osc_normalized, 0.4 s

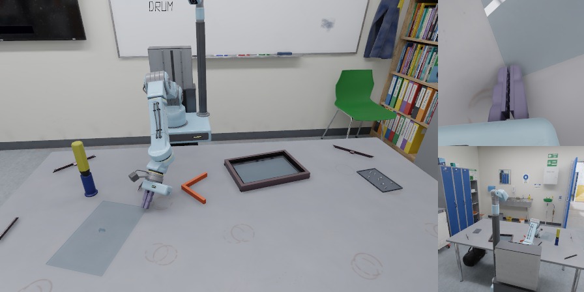R 806 -85 777, 58 -34 -74, -51 -86 -1, 2. Base. Camera 1561 88 1414, -87 11 -48, 12 99 0

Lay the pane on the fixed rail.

[-0.208, 0.035, 0.003, 0.000, 0.000, 0.000, 0.83, 0.000, 0.000, 0.000]
